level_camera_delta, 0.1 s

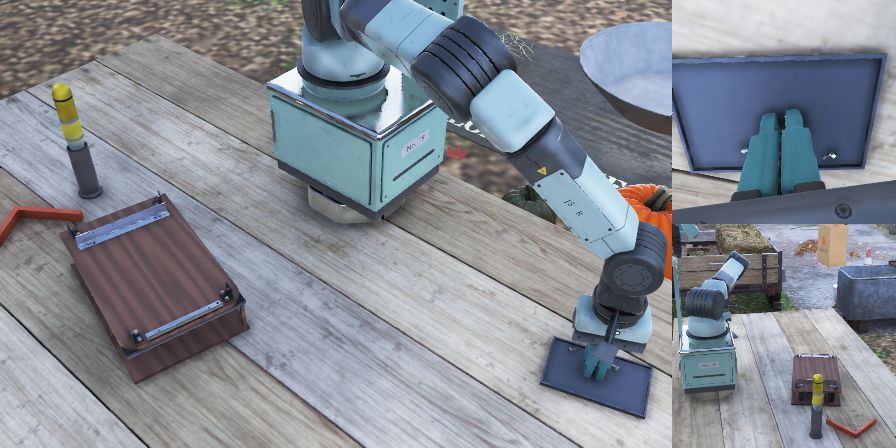R 374 856 656, 0 100 1, -96 0 27, 6. Camera 871, -1 66 75, 100 1 0

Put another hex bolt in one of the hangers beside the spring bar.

R497491500500502500494
